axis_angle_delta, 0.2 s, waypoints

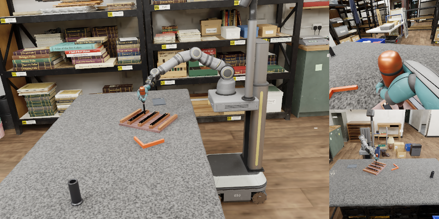R 634 298 176, -15 76 -64, 99 12 -9, 0, tips 12 34 102, 18 40 103, 4 38 102. Base. Camera 463 1945 743, 2 -93 -36, -100 0 -6

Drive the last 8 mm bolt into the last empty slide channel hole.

position: -1.7 -5.8 -0.9; rotation: -0.86 0.42 -0.28 9.8; thumb: 0.3 1.9 -0.8; index: -0.2 -1.3 -0.7; middle: 0.0 -0.4 -0.2
base: 0.0 0.0 0.0
